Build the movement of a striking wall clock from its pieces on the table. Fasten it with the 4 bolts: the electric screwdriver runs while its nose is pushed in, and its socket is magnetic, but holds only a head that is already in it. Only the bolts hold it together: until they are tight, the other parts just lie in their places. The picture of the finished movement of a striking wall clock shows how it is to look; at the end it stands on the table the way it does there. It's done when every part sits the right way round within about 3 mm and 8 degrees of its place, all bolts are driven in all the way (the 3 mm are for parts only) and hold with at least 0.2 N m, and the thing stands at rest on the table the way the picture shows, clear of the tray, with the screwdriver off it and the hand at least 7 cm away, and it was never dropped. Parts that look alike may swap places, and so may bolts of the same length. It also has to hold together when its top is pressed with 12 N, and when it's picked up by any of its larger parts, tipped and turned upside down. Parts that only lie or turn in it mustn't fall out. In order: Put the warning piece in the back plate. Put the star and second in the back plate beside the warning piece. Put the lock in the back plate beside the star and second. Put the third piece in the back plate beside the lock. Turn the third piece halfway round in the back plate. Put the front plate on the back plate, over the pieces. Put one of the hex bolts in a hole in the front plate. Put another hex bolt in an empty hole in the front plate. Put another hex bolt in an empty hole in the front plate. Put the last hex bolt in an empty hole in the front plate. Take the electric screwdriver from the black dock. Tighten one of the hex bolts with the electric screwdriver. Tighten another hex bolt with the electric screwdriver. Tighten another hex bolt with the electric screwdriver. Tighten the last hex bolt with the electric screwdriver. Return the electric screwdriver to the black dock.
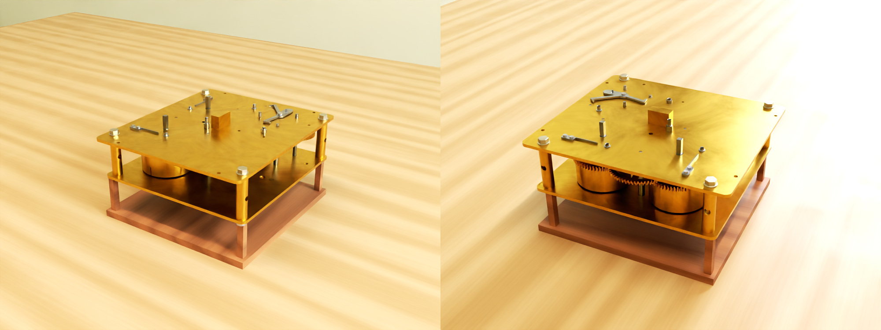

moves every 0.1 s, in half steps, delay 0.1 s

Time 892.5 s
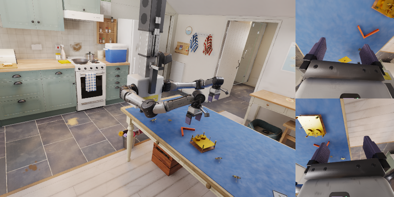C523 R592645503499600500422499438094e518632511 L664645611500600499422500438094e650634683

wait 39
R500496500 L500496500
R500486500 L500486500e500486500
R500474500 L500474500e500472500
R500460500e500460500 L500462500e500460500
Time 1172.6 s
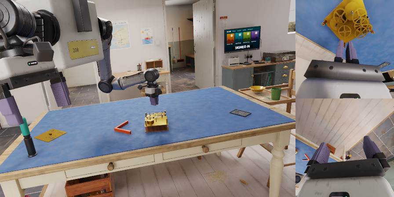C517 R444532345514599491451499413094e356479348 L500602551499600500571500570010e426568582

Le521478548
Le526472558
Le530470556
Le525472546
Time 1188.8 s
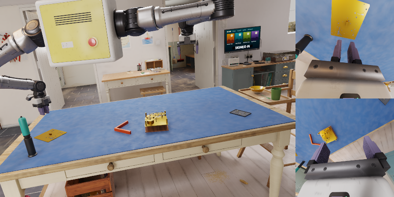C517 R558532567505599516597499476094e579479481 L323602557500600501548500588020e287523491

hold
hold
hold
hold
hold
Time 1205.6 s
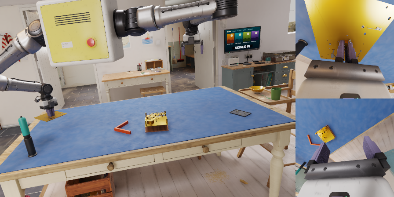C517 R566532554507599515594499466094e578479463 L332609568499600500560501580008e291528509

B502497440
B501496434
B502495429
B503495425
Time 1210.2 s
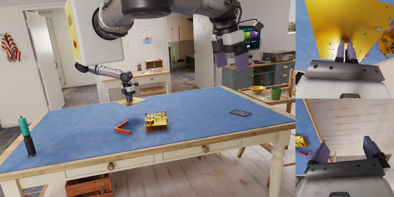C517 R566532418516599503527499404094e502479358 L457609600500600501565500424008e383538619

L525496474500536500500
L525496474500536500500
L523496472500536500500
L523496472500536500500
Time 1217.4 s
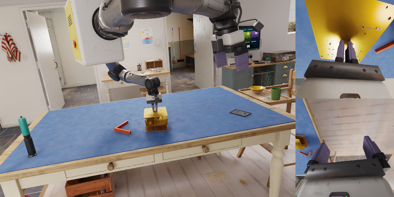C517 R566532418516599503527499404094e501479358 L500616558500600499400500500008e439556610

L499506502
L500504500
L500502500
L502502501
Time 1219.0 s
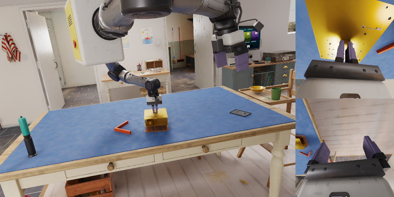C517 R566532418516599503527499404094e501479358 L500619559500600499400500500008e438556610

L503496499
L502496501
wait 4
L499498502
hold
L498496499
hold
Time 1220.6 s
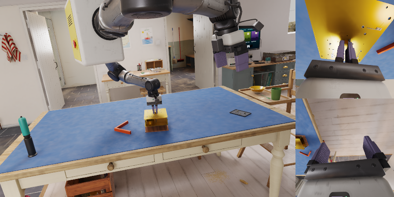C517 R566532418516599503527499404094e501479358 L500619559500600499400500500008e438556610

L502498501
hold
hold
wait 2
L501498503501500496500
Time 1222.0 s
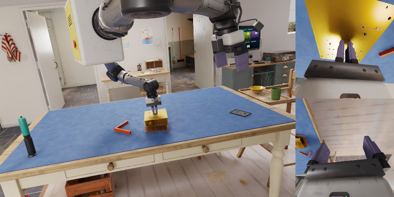C517 R566532418516599503527499404094e501479358 L500621559506600499400506500008e436556610

hold
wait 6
L499496502
hold
L498496503
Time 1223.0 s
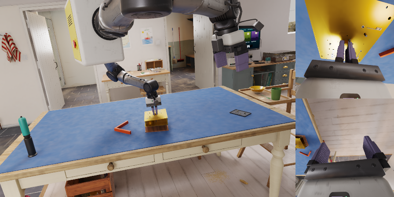C517 R566532418516599503527499404094e501479358 L500621559506600499400506500008e436557610

L498496503500500500500
L498496503500498500500
hold
hold
L498498503
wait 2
L498498503499500504500
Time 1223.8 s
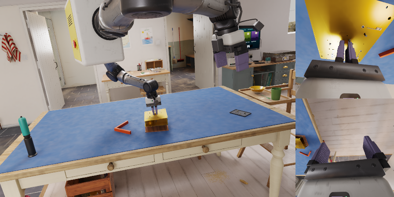C517 R566532418516599503527499404094e501479358 L500621559507600499400507499008e436556610

hold
L496500502498500503500
L496500502497500505500
L496500502498500506500
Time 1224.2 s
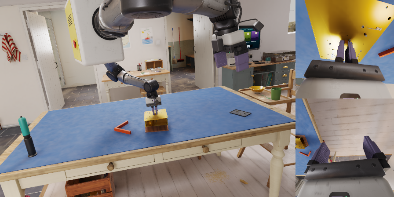C517 R566532418516599503527499404094e501479358 L500621559505600497400504499008e436556610

hold
hold
hold
L497500501
hold
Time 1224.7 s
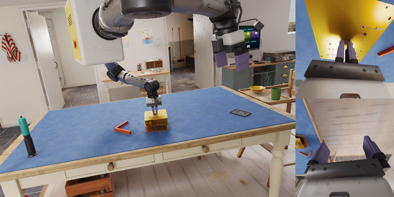C517 R566532418516599503527499404094e501479358 L500621559503600497400503499008e437556610

hold
hold
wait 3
L499500502499502502500
hold
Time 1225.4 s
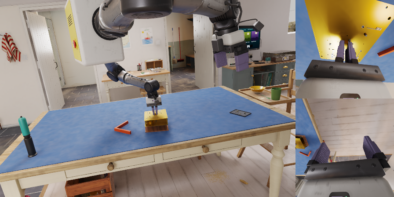C517 R566532418516599503527499404094e501479358 L500621559503600497400503499008e437556610

L501498503
hold
L501498503500502500500
hold
hold
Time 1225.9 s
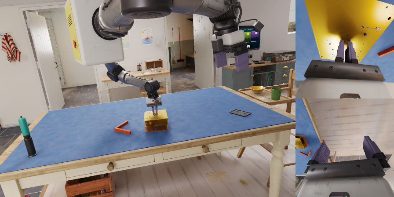C517 R566532418516599503527499404094e501479358 L500621559502600497400502500008e437556610

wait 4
L501496503
L501494503
L499494502
L500496500497502501500
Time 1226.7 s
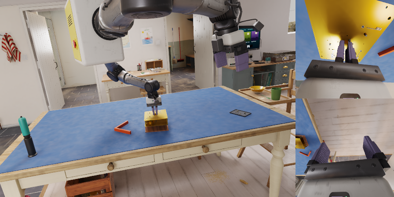C517 R566532418516599503527499404094e501479358 L500621559502600497400502500008e437556610

hold
L500496500500502500500
L500496500503502502500
L500498500502500504500
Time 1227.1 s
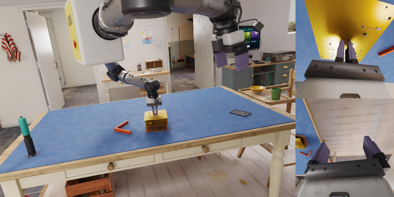C517 R566532418516599503527499404094e501479358 L500621559502600497400502501008e438556610

L500498500501500506500
L500498500502500504500
L500498500502500504500
L500500500501500506500
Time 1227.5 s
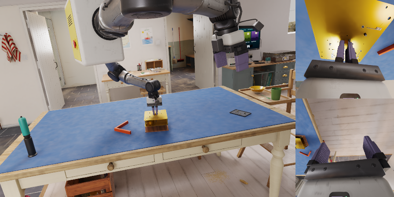C517 R566532418516599503527499404094e501479358 L500621559499600498400499501008e439557610

hold
hold
hold
hold
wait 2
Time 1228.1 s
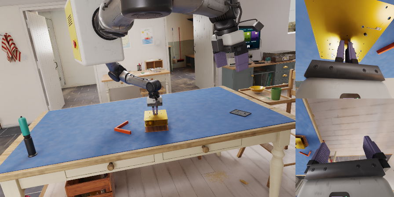C517 R566532418516599503527499404094e501479358 L500621559497600499400497501008e440557609

L501500498500500500500
L501500498500498500500
hold
L500498500498498499500
L500498500499498497500
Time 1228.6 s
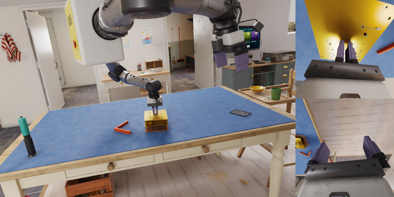C517 R566532418516599503527499404094e501479358 L500621559497600500400497500008e440557609

L500500500502498497500
hold
L501500498501500498500
hold
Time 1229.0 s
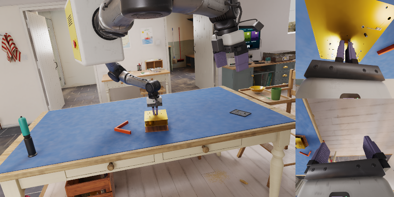C517 R566532418516599503527499404094e501479358 L500622559499600501400499500008e439557609

hold
L500500500
hold
L499502502
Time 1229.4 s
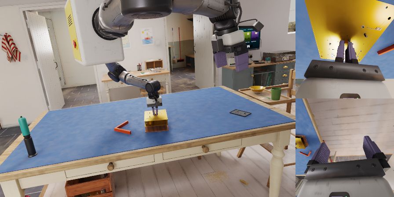C517 R566532418516599503527499404094e501479358 L500622559500600501400500500008e439557609

hold
L498502503497498501500
L499502502496498499500
L499504502
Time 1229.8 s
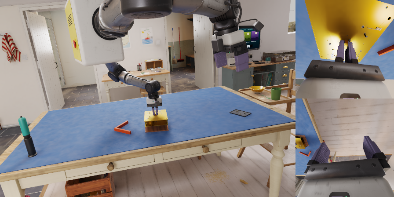C517 R566532418516599503527499404094e501479358 L500622559501600500400501500008e438557609

hold
L499504502503500502500
hold
hold
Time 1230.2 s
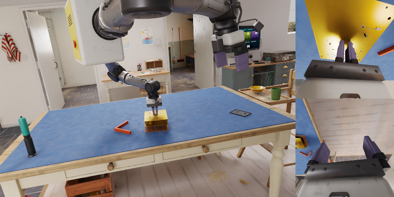C517 R566532418516599503527499404094e501479358 L500622559501600500400501500008e438557609

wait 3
L499504502500500500500
L498504503496498499500
L499504502494498501500
L502504501498500503500
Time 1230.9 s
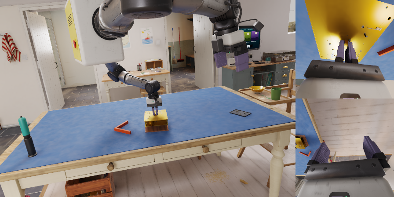C517 R566532418516599503527499404094e501479358 L500622559501600499400501500008e438557610

hold
hold
L499504502502500501500
L500504500504500501500
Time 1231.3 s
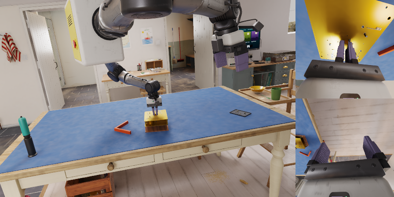C517 R566532418516599503527499404094e501479358 L500622559501600499400501500008e438557609

hold
hold
hold
hold
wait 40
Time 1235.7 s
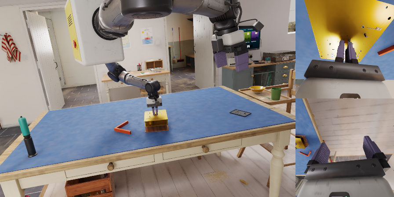C517 R566532418516599503527499404094e501479358 L500622559500600500400500500008e439557609

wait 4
L500504500500500500500
L500506500497500501500
L500510500
L500512500496498502500
L497512501
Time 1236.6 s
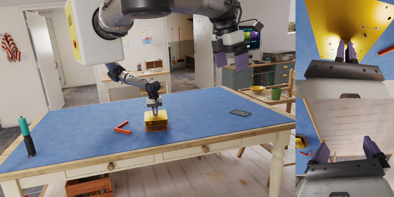C517 R566532418516599503527499404094e501479358 L500622559500600500400500500008e439557609

L499514502495498504500
L500514500497500505500
hold
hold
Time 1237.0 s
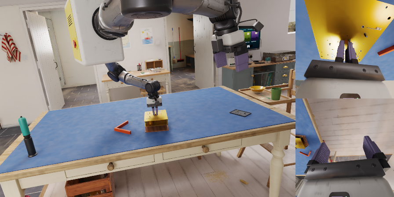C517 R566532418516599503527499404094e501479358 L500622559500600499400500500008e439557609

L500510500
L500506500498500503500
L500502500499500502500
L500500500
L500500500500500500500
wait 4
L500502500500500500514
L500502500500500500508
hold
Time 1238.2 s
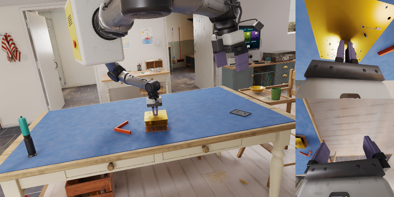C517 R566532418516599503527499404094e501479358 L500622559500600499400500500008e438557609

hold
hold
L504502501
hold
